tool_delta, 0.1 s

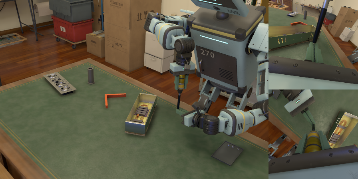R 238 667 1252, 1 100 -4, -95 0 -30, 32. L 243 805 1245, -57 18 80, 82 0 57, 2. Base. Camera 918, 1 48 88, 100 -2 0

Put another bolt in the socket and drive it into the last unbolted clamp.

R500500505500500500468 L502500500500501499498 B500500500
